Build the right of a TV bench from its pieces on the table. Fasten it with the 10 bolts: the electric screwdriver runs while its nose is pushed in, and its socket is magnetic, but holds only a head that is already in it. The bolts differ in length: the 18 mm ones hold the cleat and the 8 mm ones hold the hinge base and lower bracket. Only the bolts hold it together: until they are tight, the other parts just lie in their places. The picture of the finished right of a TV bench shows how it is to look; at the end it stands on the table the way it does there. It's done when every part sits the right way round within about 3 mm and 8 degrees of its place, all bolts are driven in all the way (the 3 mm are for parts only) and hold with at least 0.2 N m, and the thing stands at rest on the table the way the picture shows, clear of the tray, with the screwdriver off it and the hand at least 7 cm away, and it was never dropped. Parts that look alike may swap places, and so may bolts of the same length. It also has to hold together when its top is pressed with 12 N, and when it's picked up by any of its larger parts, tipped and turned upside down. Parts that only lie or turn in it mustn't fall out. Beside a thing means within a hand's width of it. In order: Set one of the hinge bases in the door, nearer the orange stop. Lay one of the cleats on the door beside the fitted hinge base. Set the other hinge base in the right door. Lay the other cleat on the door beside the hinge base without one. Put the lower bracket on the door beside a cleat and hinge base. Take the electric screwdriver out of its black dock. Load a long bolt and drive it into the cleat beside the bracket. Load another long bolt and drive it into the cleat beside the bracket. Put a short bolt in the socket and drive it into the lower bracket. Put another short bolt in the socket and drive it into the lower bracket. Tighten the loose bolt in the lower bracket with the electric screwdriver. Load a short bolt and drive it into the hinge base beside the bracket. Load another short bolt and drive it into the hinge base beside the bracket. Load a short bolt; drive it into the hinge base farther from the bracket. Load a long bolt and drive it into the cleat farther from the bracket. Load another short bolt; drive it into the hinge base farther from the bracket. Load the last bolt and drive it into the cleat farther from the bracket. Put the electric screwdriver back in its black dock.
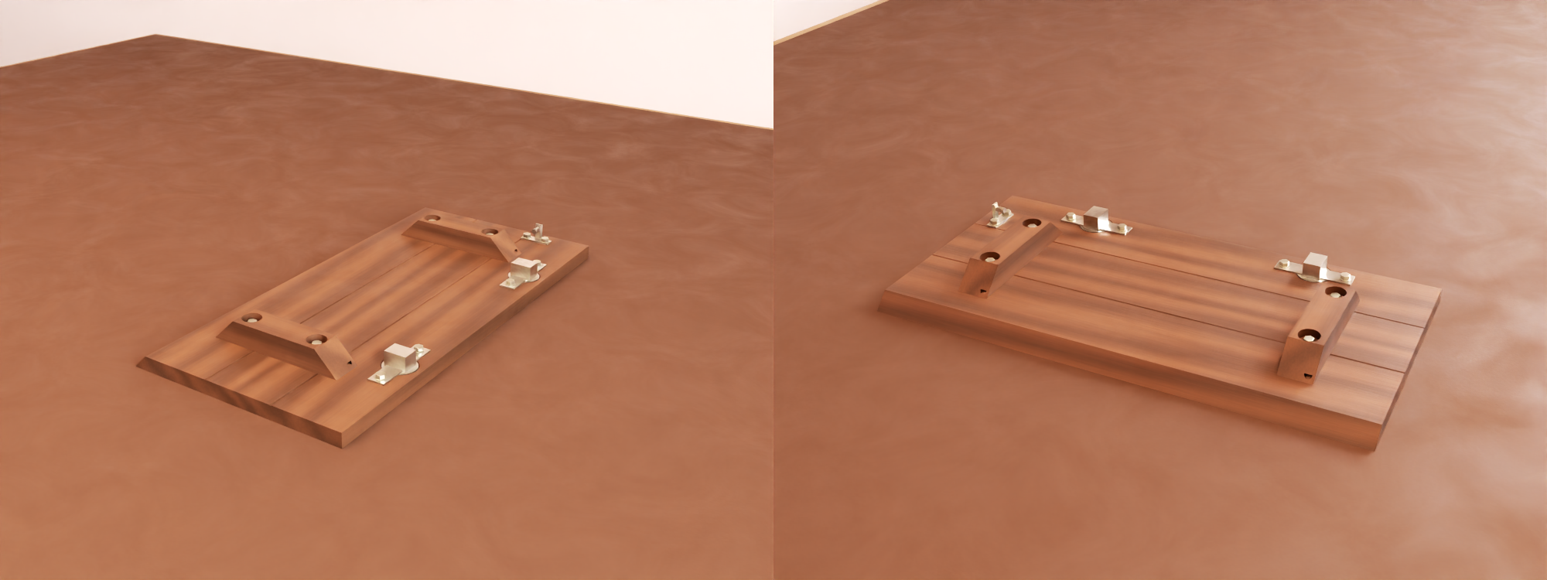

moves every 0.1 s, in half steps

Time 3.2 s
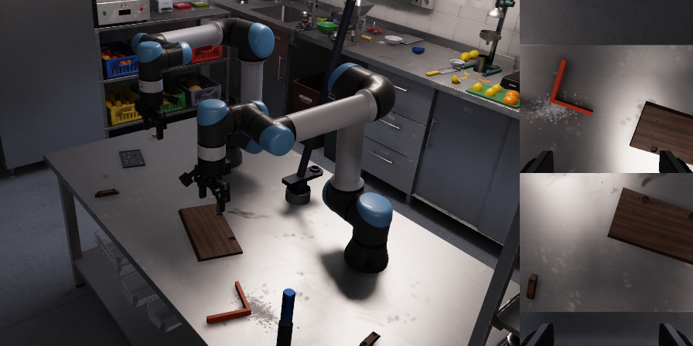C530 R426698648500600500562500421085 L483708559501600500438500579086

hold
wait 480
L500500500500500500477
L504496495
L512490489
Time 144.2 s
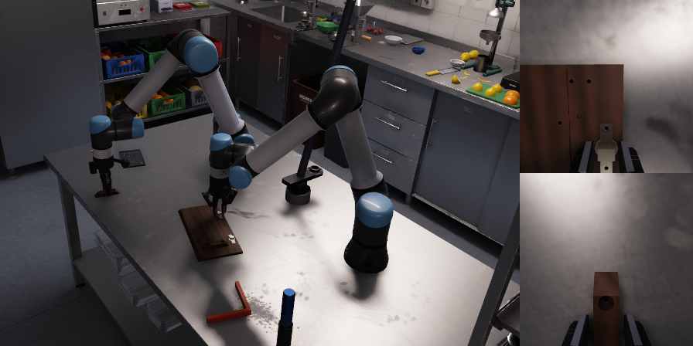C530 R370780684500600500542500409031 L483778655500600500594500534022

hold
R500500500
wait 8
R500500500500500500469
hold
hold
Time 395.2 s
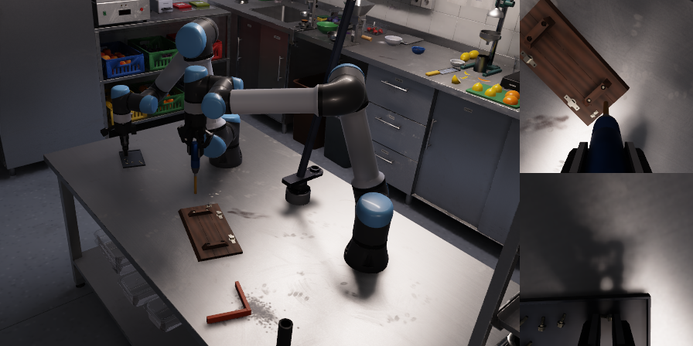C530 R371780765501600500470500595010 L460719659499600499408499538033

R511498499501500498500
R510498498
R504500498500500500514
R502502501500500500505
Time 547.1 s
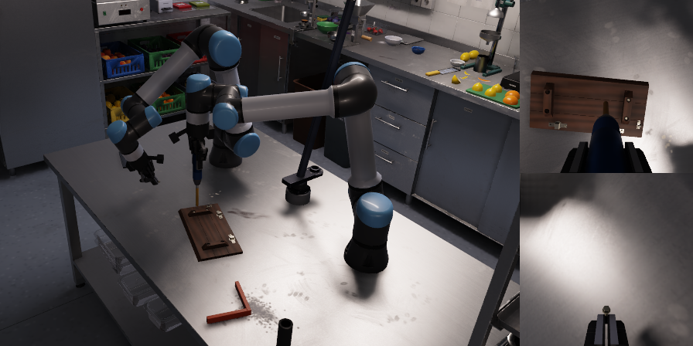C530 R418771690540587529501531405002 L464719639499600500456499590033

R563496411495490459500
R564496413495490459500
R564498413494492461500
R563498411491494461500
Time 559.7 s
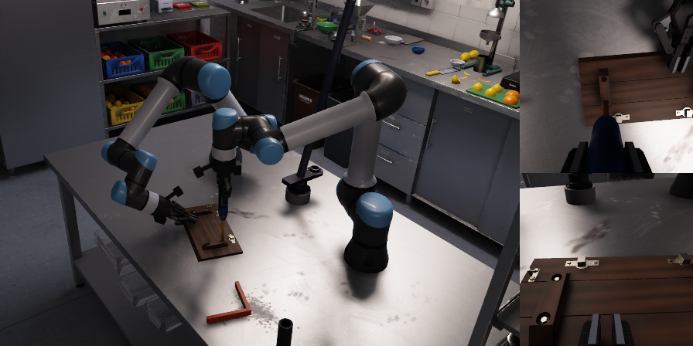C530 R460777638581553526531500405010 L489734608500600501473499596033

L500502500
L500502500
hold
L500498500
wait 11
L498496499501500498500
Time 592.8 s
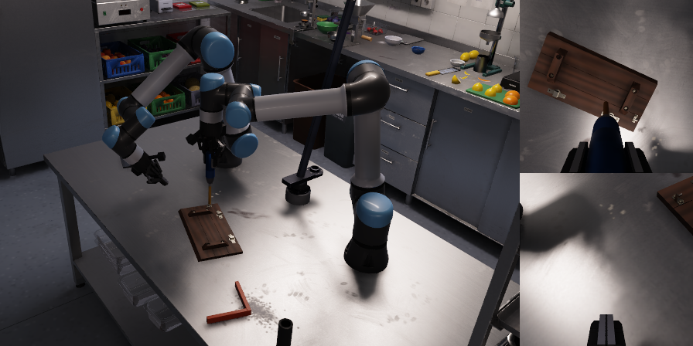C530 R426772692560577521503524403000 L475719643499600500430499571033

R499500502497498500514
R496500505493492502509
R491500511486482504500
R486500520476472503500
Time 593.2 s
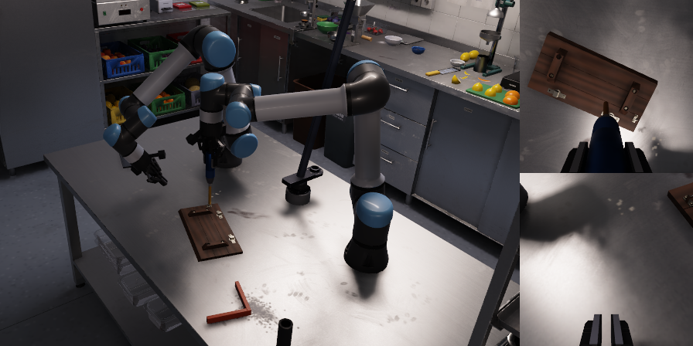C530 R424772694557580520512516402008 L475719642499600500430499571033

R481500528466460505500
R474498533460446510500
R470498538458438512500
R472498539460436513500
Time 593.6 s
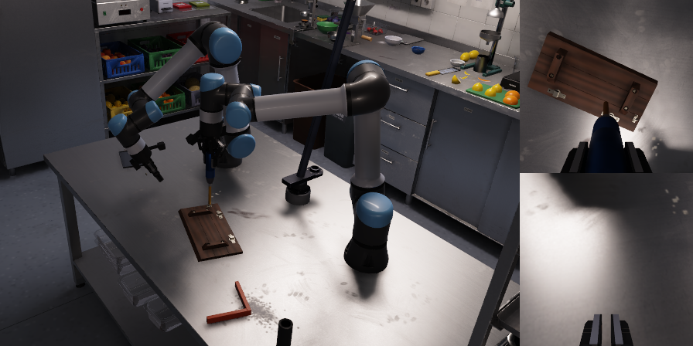C530 R419772702544588516551489415008 L475719642499600500430499571033

R471498541461434514500
R472498539466434515500
R471498541467432517500
R471498541472430518500
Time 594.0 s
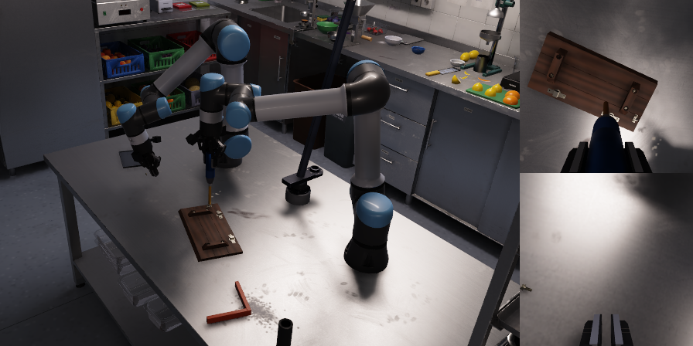C530 R412771710528596509587479455008 L475719642499600500430499571033

R469498539475428520500
R470498538477426520500
R472498539482426521500
R472498539485428521500
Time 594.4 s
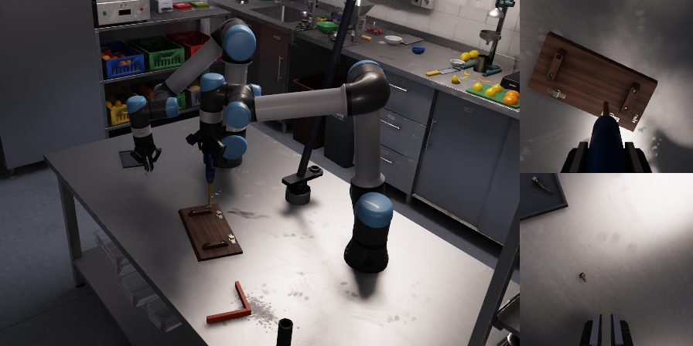C530 R406771719510599503599490511008 L475719642499600500430499571033

R474504533489438519500
R482516524493456515500
R491524513497474510500
R496524505500488506500
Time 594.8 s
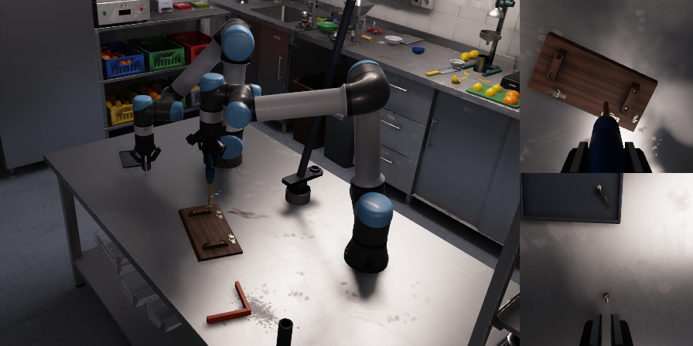C530 R402774723501600499592500538008 L475719642499600500430499571033

R500518500
hold
R500502500
hold
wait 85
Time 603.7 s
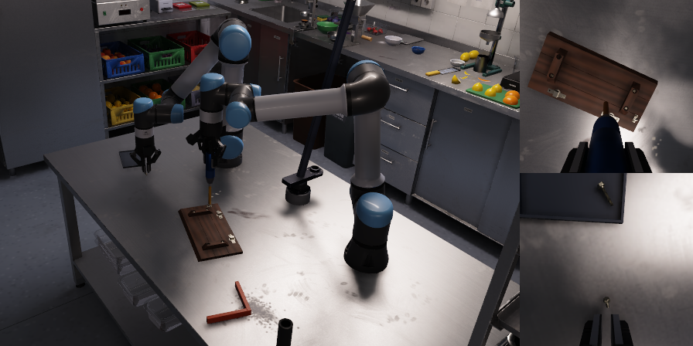C530 R402776723500600500592500540008 L475719642499600500430499571033

R502500501500496500500
R503500503500490500500
R503500503500490500500
R502500501500494500500
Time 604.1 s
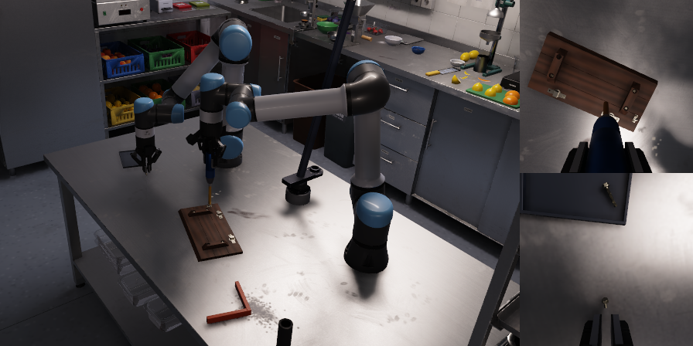C530 R402776724500600500589500545008 L475719642499600500430499571033

R500500500500494500500
R500500500500490500500
R500500500500490500500
R500500500500494500500
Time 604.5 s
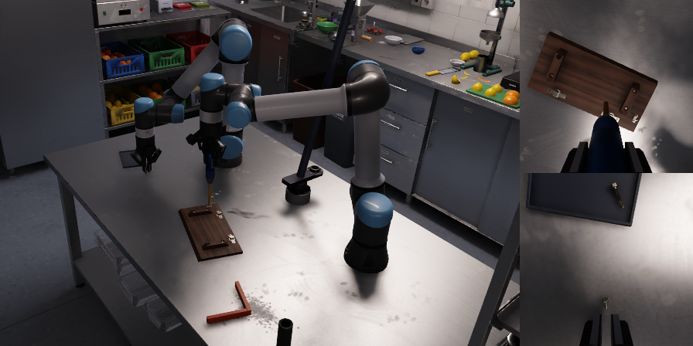C530 R402776724500600500586501550008 L475719642499600500430499571033

hold
R500504500
R500506500
R500506500
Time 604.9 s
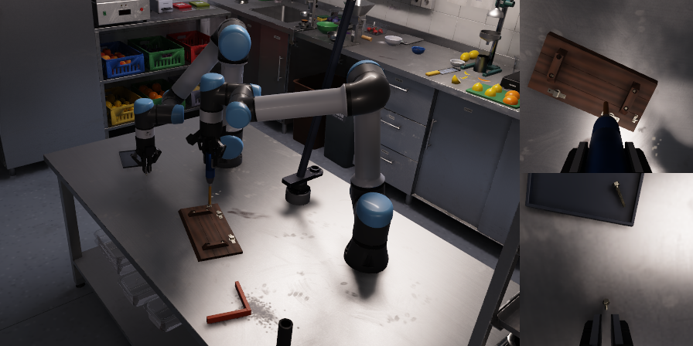C530 R402777724500600500586500551008 L475719642499600500430499571033

R500506500
R500506500
R500506500
R500506500
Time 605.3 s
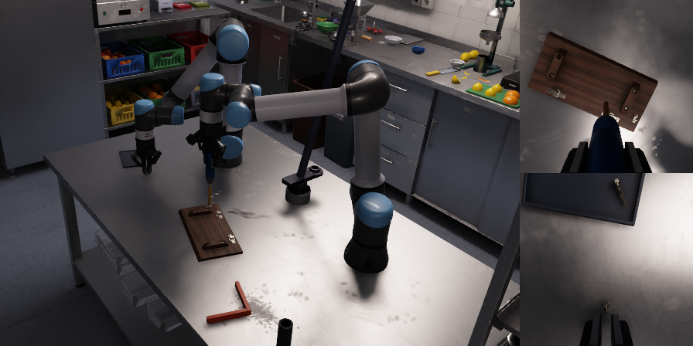C530 R402779724500600500586500551008 L475719642499600500430499571033

R500504500
R500504500
R500506500
R500506500
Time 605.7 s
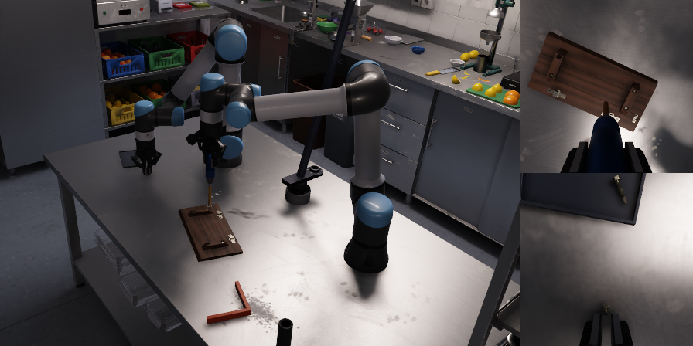C530 R403780724500600500586500551008 L475719642499600500430499571033

R500506500
R500506500
R500504500
R500504500
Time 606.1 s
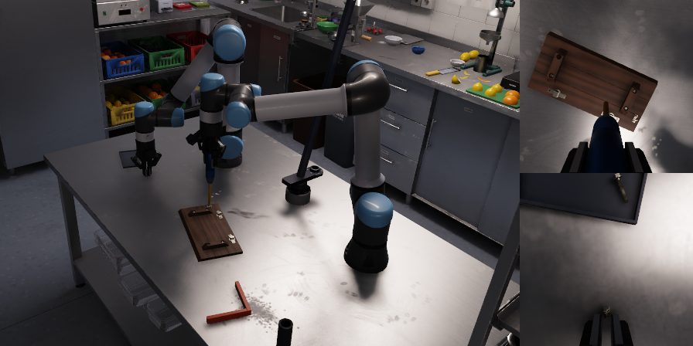C530 R402781724499600500586501551008 L475719642499600500430499571033

hold
R500502500
R500502500
R500504500
R500500500
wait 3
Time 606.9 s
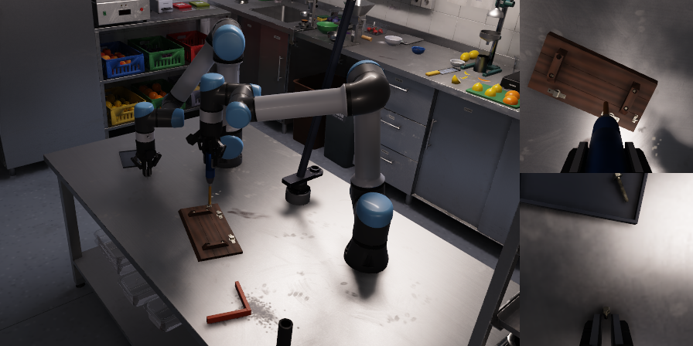C530 R402781724500600500586500551008 L475719642499600500430499571033

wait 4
R500500500500500500492
hold
hold
hold
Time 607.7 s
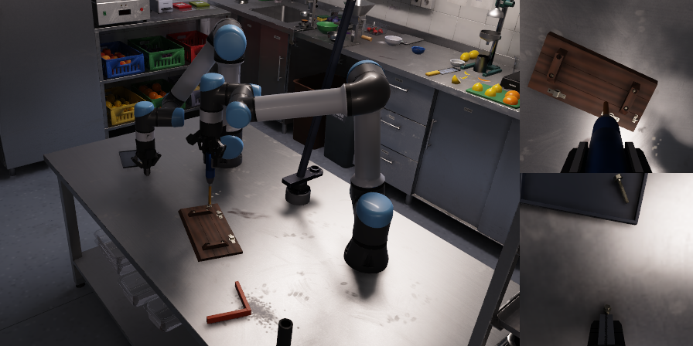C530 R402780724499600500586501551000 L475719642499600500430499571033

hold
R500500500500500500500
hold
hold
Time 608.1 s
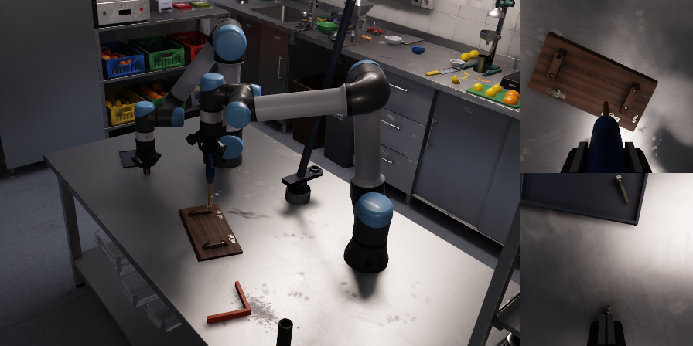C530 R402780724499600500586501551000 L475719642499600500430499571033

hold
hold
hold
hold
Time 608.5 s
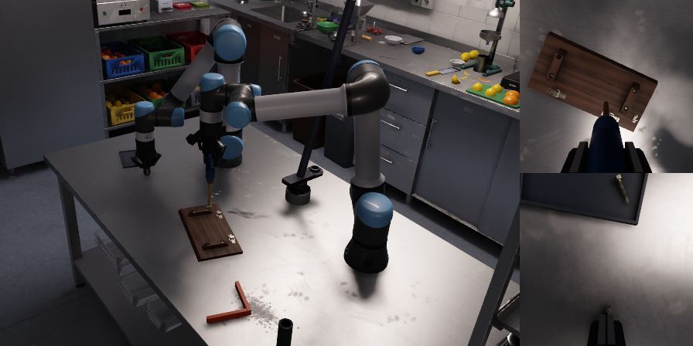C530 R402780724499600500586501551000 L475719642499600500430499571033

hold
R500502500500500500514
R500502500500500500509
hold
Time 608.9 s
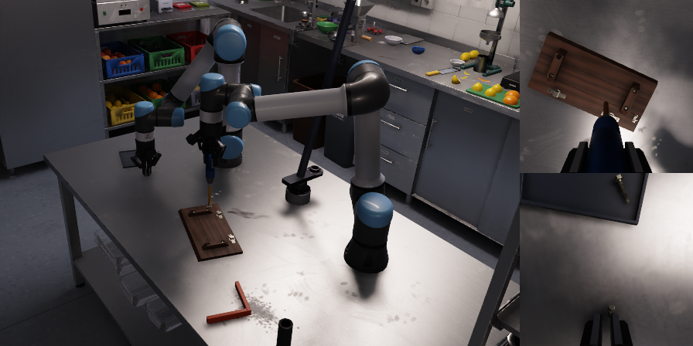C530 R402780723499600500586501551007 L475719642499600500430499571033

hold
R500500500
hold
hold
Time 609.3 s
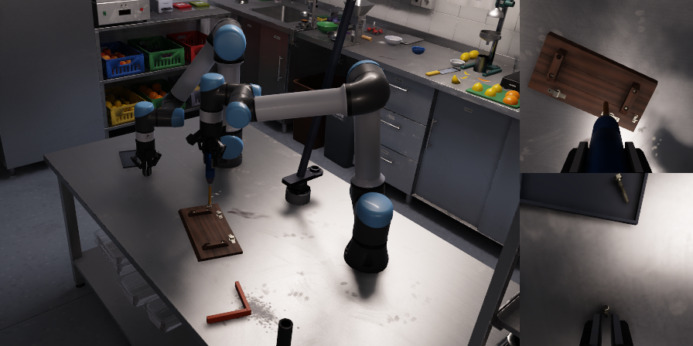C530 R402780724499600500586501551008 L475719642499600500430499571033

hold
hold
hold
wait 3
R500494500
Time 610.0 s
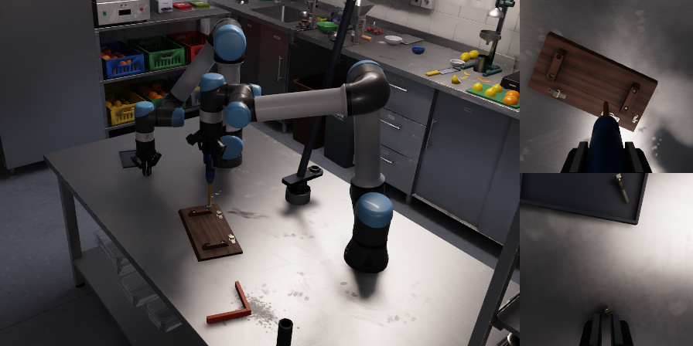C530 R402780724499600500586501551008 L475719642499600500430499571033

R500488500
R500486500
R498488499
hold
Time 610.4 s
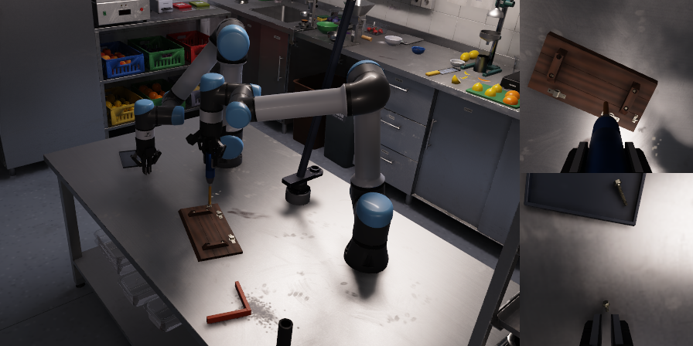C530 R402778723499600500586501551008 L475719642499600500430499571033

R500498500
hold
hold
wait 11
R502502501500492500500
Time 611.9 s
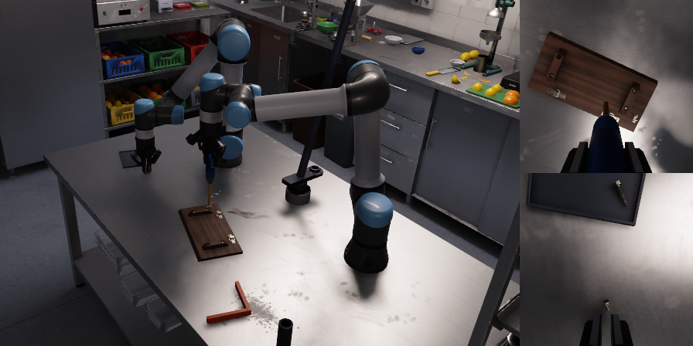C530 R402778723499600500586501551008 L475719642499600500430499571033

R502504501500482500500
R502504501500480500500
R502502501500482500500
R502502501500488500500
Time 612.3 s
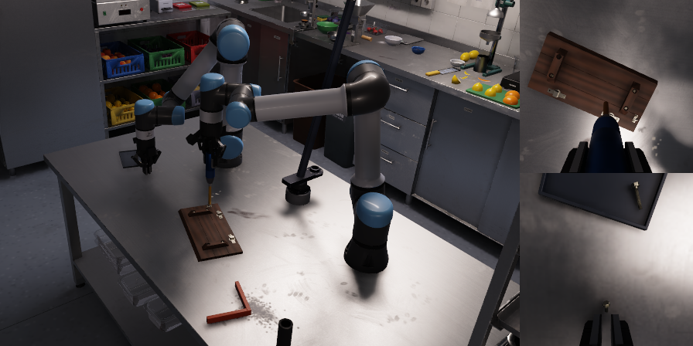C530 R403778724499600500578501563008 L475719642499600500430499571033

hold
hold
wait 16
R500500500501500498500
hold
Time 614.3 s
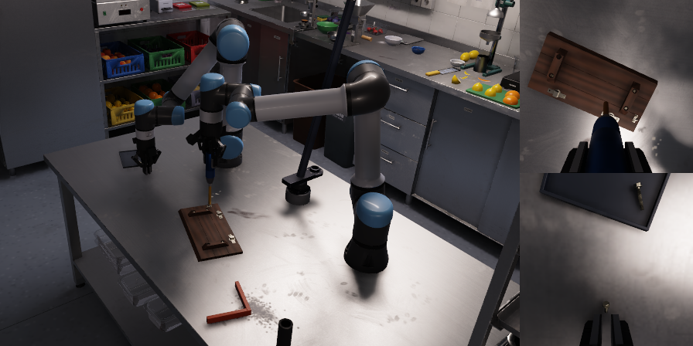C530 R403778724500600500577500563008 L475719642499600500430499571033

hold
R500502500
R500506500
R500506500
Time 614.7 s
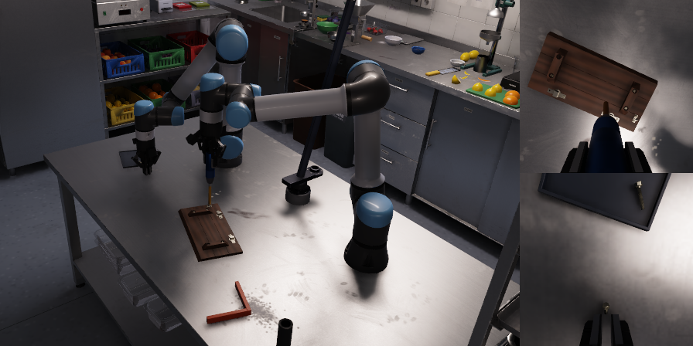C530 R403779724500600500577500563008 L475719642499600500430499571033

R500506500
R500506500
R500506500
hold
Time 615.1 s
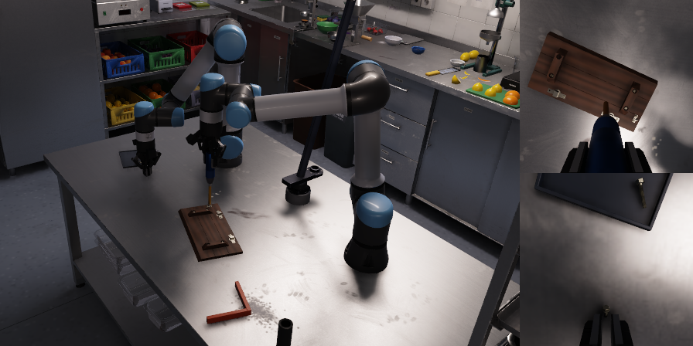C530 R403780724500600500577500563008 L475719642499600500430499571033

R500502500
R500504500
R500504500
R500502500
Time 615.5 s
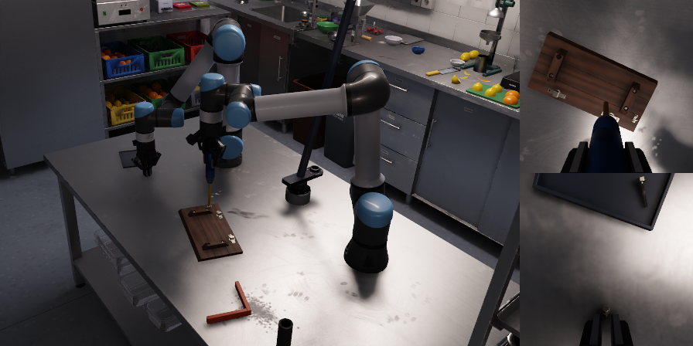C530 R403781724500600500577500563008 L475719642499600500430499571033

R500502500
R500504500
R500500500
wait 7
R500500500500500500492
hold
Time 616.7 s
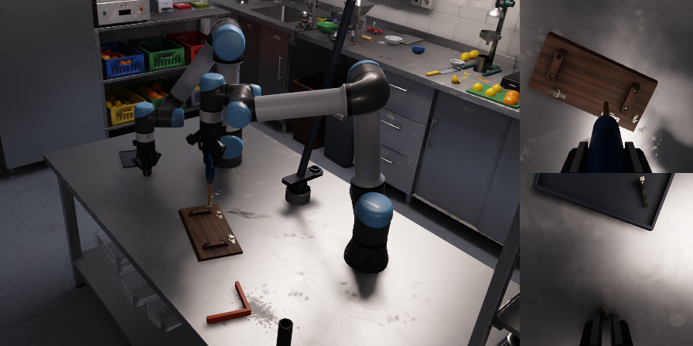C530 R403781724500600500577500563001 L475719642499600500430499571033

hold
hold
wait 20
R500498500 L500498500500498500500
R500486500 L500498500500488500500
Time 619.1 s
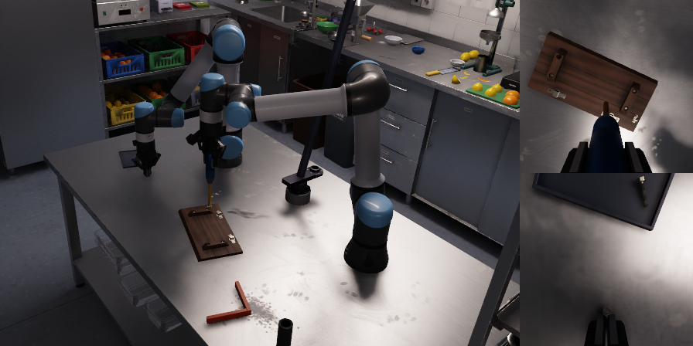C530 R403781724500600500577500563002 L475719642499600500430499571033

R503474497501502498500 L500498500500480500500
R515470479502514491500 L500498500500476500500
R531474458507528482500 L500498500500476500500
R548482438514540475500 L500498500500484500500
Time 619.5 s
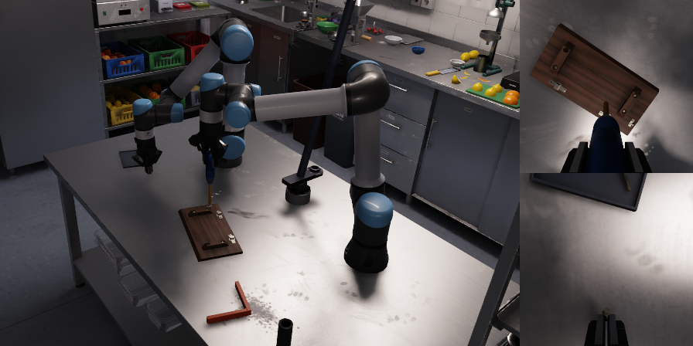C530 R405776721504600502582496557002 L475719642499600499420500559033

R558490426517548467500
R563494420521554466500
R565496418523554467500
R563496417527552468500
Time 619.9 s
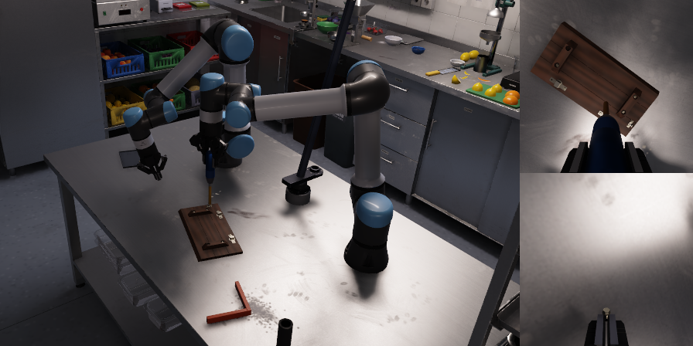C530 R420774703530595511593468517002 L475719642499600499417500556033

R563496417532550469500
R564496416533548470500
R563496417536548473500
R563496417540546471500
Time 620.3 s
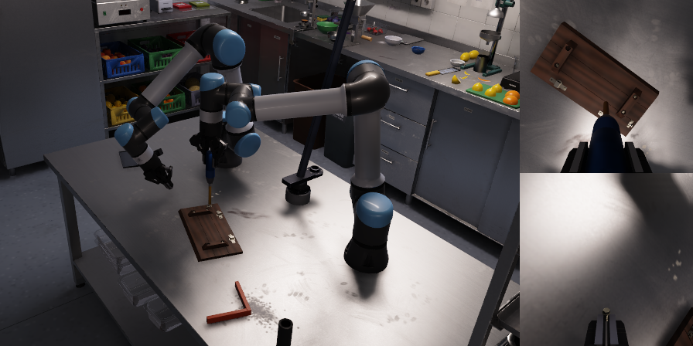C530 R433772685553582519584452474002 L475719642499600499417500556033

R563496417543544471500
R563496417546542474500
R562494419548538475500
R563494417552536476500
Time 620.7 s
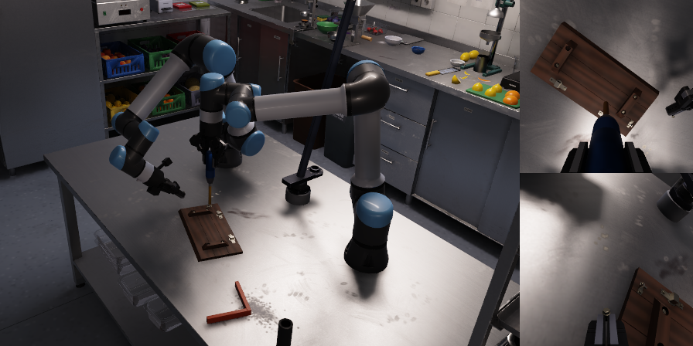C530 R447771667573563526561456435002 L475719642499600499417500556033

R560496417555534476500
R559496419555530476500
R560496420556526477500
R562496427555520479500
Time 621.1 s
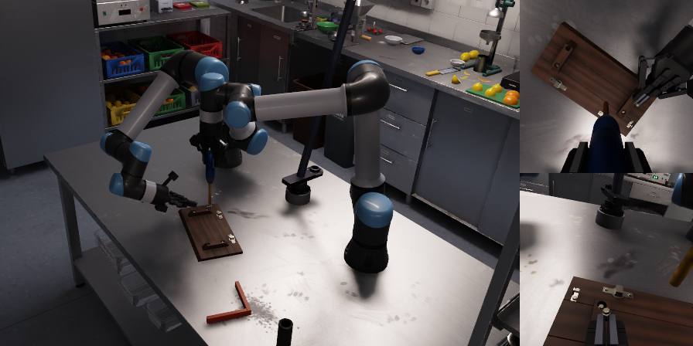C530 R459769652586543529541477412002 L475719642499600499417500556033

R559496440548516481500
R551496465530512486500
R538498493511506493500
R521498503
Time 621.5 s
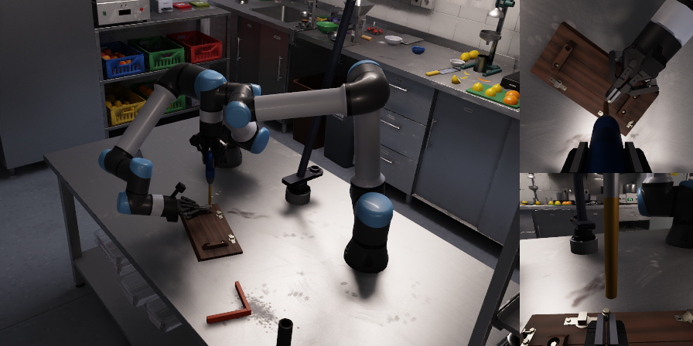C530 R471768642592525531532500405002 L475719642499600499417500556033

hold
hold
hold
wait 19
L502498501
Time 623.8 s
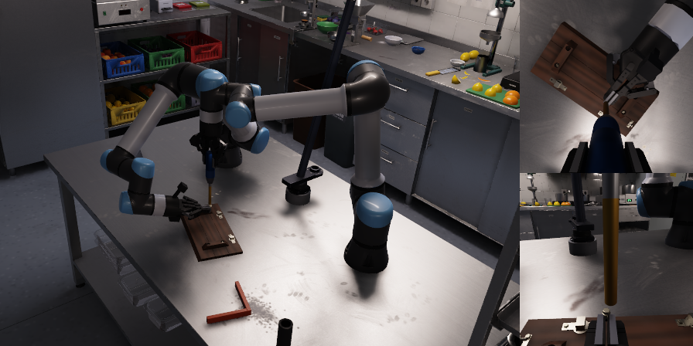C530 R472768642592524530531500405002 L475719642499600499417500556033

L500498503503500500500
L500498503
hold
L500500500
